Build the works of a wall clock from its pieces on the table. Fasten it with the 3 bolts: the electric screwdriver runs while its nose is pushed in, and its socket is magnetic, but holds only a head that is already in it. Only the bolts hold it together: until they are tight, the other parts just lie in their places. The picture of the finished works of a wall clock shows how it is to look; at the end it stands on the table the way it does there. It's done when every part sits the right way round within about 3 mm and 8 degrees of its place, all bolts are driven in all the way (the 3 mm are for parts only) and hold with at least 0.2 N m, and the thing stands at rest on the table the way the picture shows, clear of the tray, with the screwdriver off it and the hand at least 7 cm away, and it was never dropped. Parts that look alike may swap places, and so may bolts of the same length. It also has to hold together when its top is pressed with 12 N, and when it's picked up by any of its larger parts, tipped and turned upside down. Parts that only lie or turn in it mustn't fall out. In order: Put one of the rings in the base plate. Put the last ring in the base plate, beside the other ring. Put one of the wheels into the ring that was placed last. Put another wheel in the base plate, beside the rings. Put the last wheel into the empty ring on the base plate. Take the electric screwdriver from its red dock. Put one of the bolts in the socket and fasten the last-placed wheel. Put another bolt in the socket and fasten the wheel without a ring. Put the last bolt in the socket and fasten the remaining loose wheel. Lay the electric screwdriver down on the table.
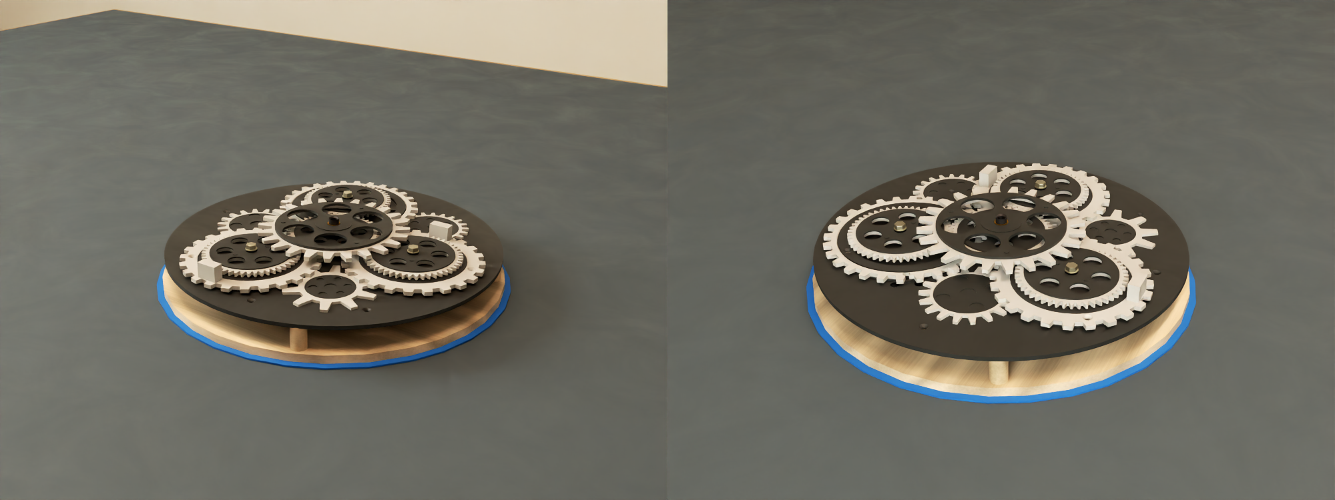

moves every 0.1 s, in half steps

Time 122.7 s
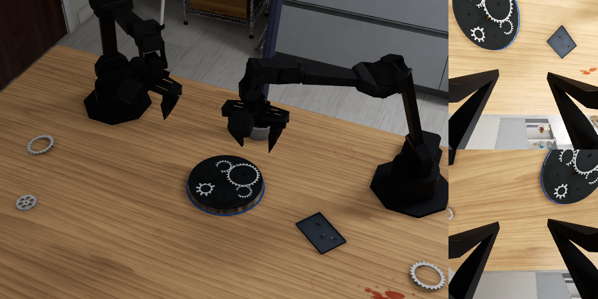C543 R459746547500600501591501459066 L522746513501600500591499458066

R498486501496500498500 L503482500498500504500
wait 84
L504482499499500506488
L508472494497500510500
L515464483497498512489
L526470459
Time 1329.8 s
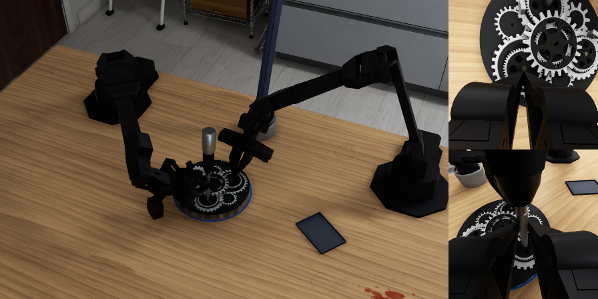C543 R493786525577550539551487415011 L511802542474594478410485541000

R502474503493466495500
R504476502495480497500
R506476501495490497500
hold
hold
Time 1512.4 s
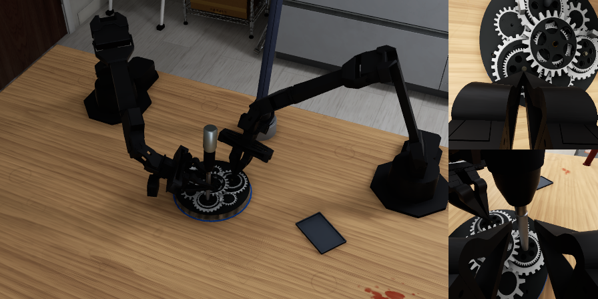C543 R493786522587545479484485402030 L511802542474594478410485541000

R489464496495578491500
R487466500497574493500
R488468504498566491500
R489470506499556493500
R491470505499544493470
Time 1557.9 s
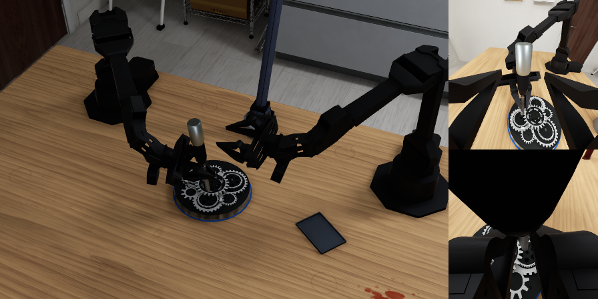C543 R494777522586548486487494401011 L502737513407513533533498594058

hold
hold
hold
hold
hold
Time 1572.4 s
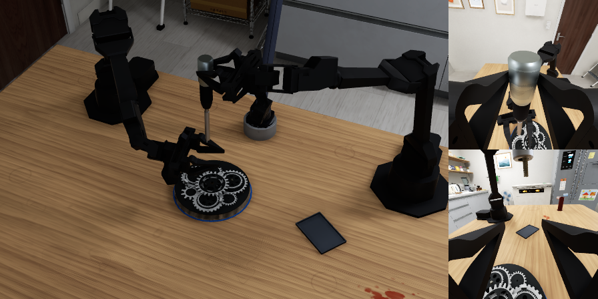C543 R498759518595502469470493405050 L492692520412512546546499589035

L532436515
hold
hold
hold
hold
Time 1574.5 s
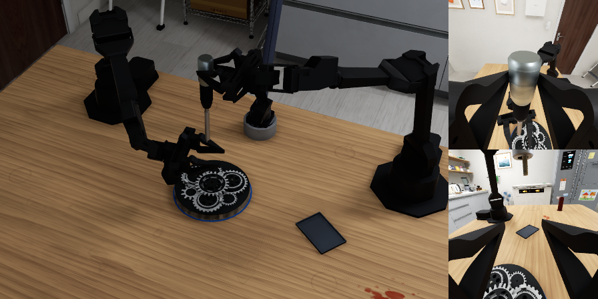C543 R498759518595502469470493405050 L493692520412512545546499589035

hold
hold
hold
hold
hold
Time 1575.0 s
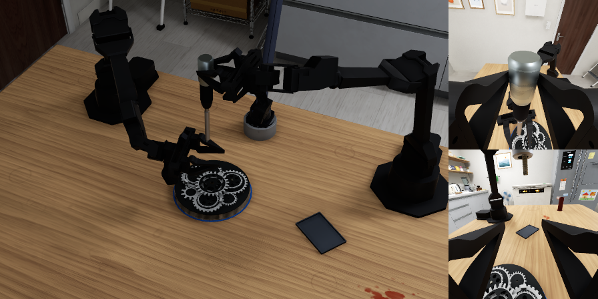C543 R498759518595502469470493405050 L493692520412512545546499589035

L532440515
L533446512497500515500
L537452508499498518500
L548456503502496524500
L560456498504496530500
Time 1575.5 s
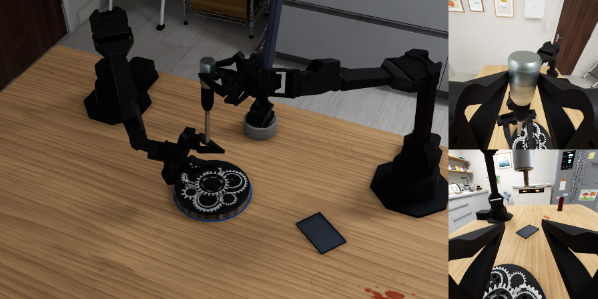C543 R498759518595502469470493405050 L494693519411509545546501589035

L569454494504496537500
L573454493507496541500
L578456492507494543500
L581462492508494545500
L582468494508494545500
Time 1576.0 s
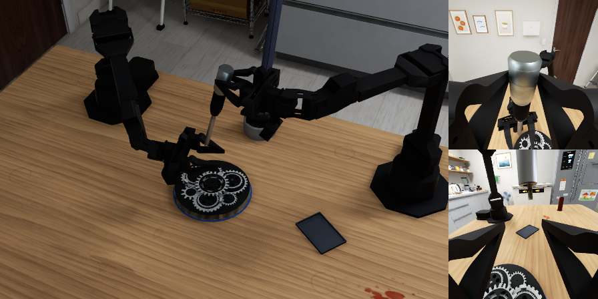C543 R498759518595502469470493405050 L503696515410488543542506590035

L583476492509496547500
L583482492509496549500
L582494488507494551500
L577514482510492548500
L572530475512490547500
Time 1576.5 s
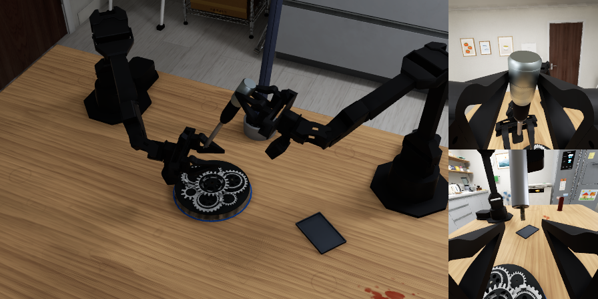C543 R498759518595502469470493405050 L514703511415463538536511592035

L571534477510490548500
L567536478509492547500
L555534476508492539500
L544524478508494529500
L530510483506494521500
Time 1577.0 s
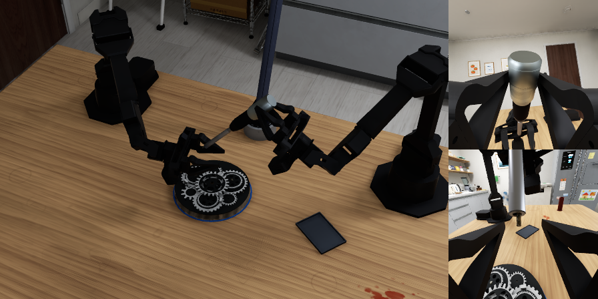C543 R498759518595502469470493405050 L524711508425442532529515595035

hold
hold
L509490495501498507500
L507490497
hold
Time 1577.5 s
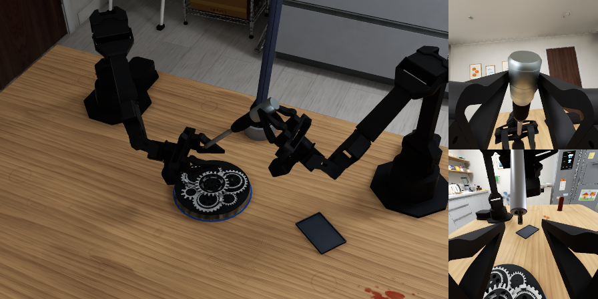C543 R498759518595502469470493405050 L526712507426440531528514595035

hold
hold
hold
hold
hold
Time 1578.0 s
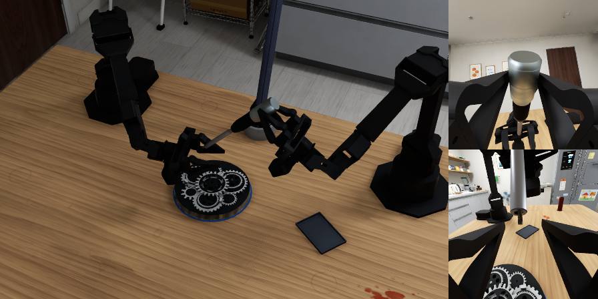C543 R498759518595502469470493405050 L526712507426440531528514595035

hold
hold
hold
hold
hold
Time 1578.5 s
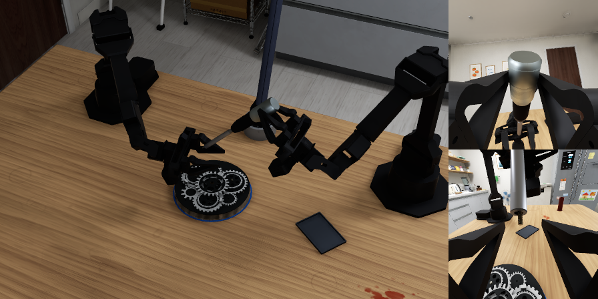C543 R498759518595502469470493405050 L526712507426440531528514595035

hold
hold
hold
hold
hold
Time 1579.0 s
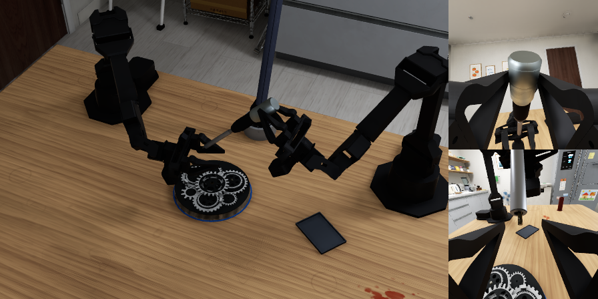C543 R498759517595502469470493405050 L526712507426440531528514595035

hold
hold
hold
hold
hold
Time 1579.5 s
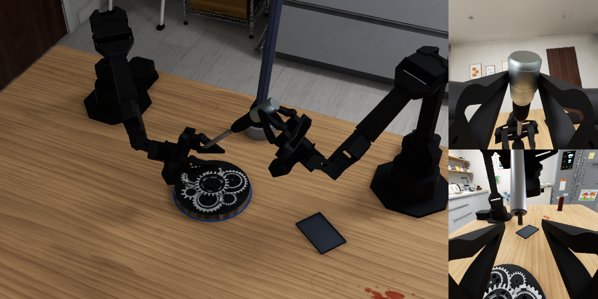C543 R498759517595502469470493405050 L526712507426440531528514595035

hold
hold
hold
hold
hold
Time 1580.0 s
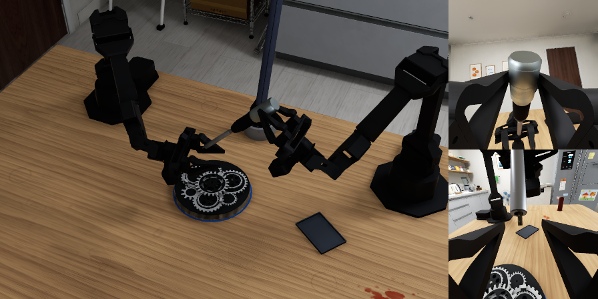C543 R498759517595502469470493405050 L526712507426440531528514595035

hold
hold
hold
hold
hold
hold
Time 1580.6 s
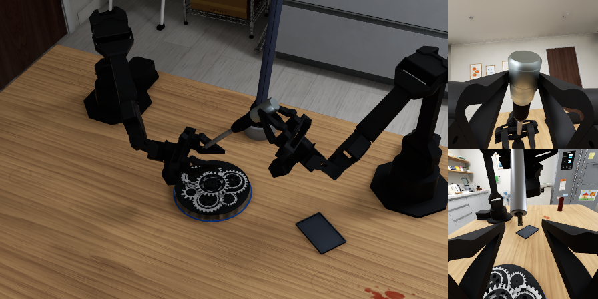C543 R498759517595502469470493405050 L526712507426440531528514595035

hold
hold
hold
hold
hold
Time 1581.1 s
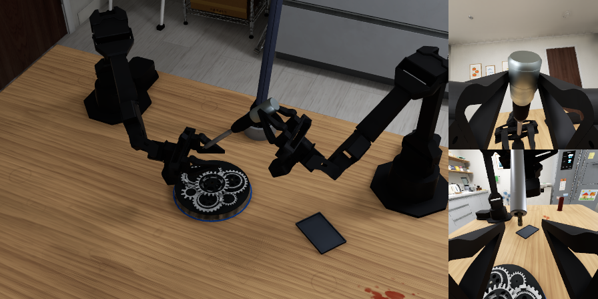C543 R498759517595502469470493405050 L526712507426440531528514595035

hold
hold
hold
hold
hold
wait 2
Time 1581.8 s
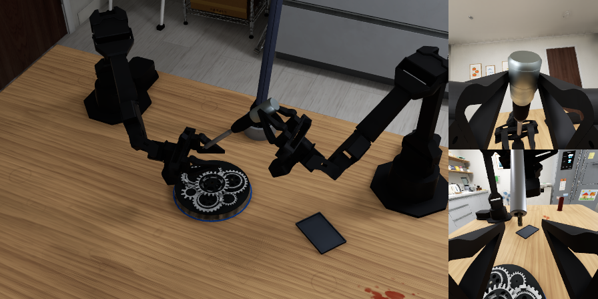C543 R498759517595502469470493405050 L526712507426440530528514595035

hold
hold
hold
hold
hold
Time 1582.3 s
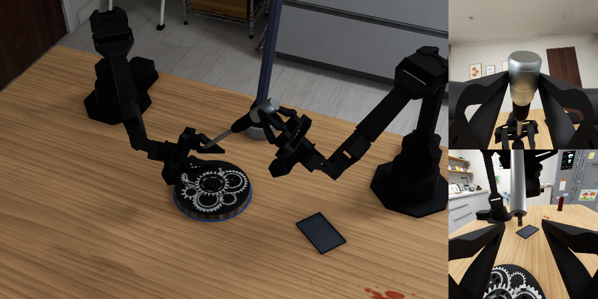C543 R498759517595502469470493405050 L526712507426440530528514595035

hold
hold
hold
hold
R502484499498500497482
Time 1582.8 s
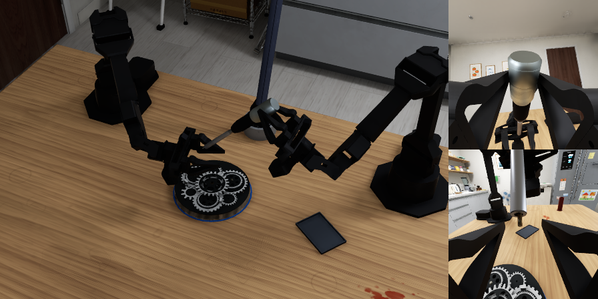C543 R498759517595502469470493405050 L526712507426440530528514595035

R497478502496500498500
R487470510493500498469
R474468516 L503484498
R459468520490500497500 L500482497498500504500
R447464517488502497500 L493478501497504502500
